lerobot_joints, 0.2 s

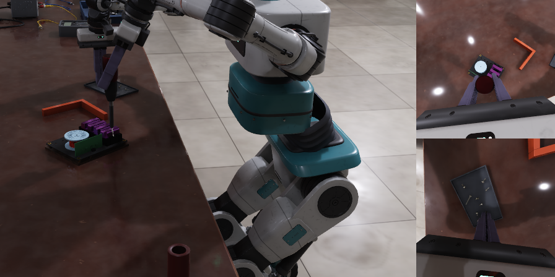R joints 72 59 -66 96 -102 101 -62, 477 -362 16, 1 -7 -100, 99 11 0, 2. L joints 125 36 -104 111 -82 74 -120, 490 102 184, 41 -11 -91, -24 -97 1, 38. Torso joints 210. Base. Camera 589 1675 758, -20 -88 -42, -98 21 4
{"right_j1.pos": 72.2, "right_j2.pos": 58.8, "right_j3.pos": -66.3, "right_j4.pos": 96.2, "right_j5.pos": -101.7, "right_j6.pos": 101.3, "right_j7.pos": -62.0, "right_grip.pos": 1, "left_j1.pos": 125.1, "left_j2.pos": 36.0, "left_j3.pos": -104.0, "left_j4.pos": 110.5, "left_j5.pos": -82.3, "left_j6.pos": 74.0, "left_j7.pos": -120.4, "left_grip.pos": 29, "t1.pos": 209.8, "forward.pos": 0.0, "left.pos": 0.0, "turn_left.pos": 0.0}

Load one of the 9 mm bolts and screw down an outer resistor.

{"right_j1.pos": 72.0, "right_j2.pos": 58.8, "right_j3.pos": -66.4, "right_j4.pos": 96.1, "right_j5.pos": -101.9, "right_j6.pos": 101.1, "right_j7.pos": -62.0, "right_grip.pos": 0, "left_j1.pos": 125.3, "left_j2.pos": 36.0, "left_j3.pos": -103.9, "left_j4.pos": 111.3, "left_j5.pos": -82.4, "left_j6.pos": 74.2, "left_j7.pos": -119.6, "left_grip.pos": 20, "t1.pos": 209.7, "forward.pos": 0.0, "left.pos": 0.0, "turn_left.pos": 0.0}
